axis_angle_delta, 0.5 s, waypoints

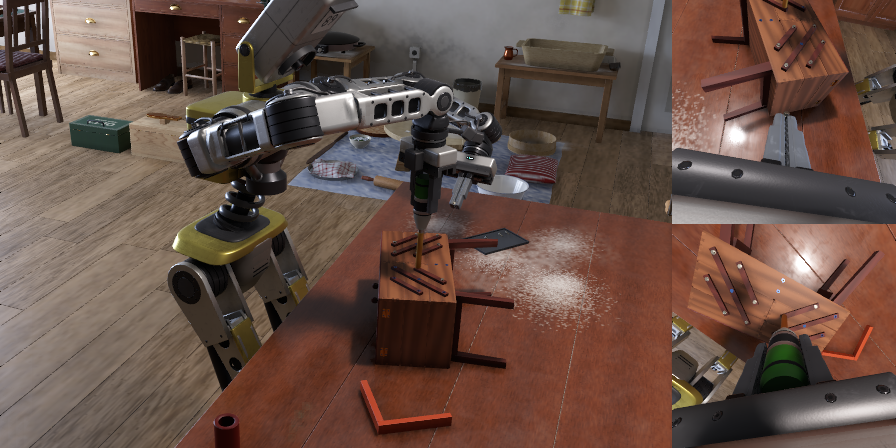R 438 -47 297, 0 0 -100, 91 -41 0, 37. L 400 231 190, 0 -76 -65, -100 0 0, 2. Base. Camera 987 -1352 885, -45 79 -41, 86 50 2

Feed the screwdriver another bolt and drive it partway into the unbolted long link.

right position: 0.1 0.1 0.4; rotation: 0.01 0.01 1.00 2.9; gripper: 0.0
left position: 0.0 0.0 0.0; gripper: 0.0
